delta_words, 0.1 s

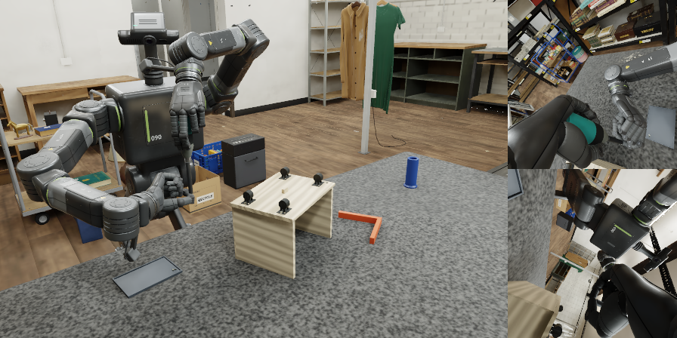R -164 393 880, 86 15 49, -48 -8 87, 0, tips 18 40 107, 19 52 108, 7 45 63, -10 43 56, -22 42 51. L -170 257 870, 2 100 1, 0 -1 100, 28, tips 16 -20 124, 24 -63 125, 7 -63 125, -11 -43 56, -22 -42 51. Base. Camera 600, -2 35 94, 100 4 0

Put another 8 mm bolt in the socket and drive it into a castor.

R right 0t500513492i503486489m500500501r500500500l500500500 L up 1 cw 2 close 15t502475493i497511497m499511495r500500500l500500500 B500500500
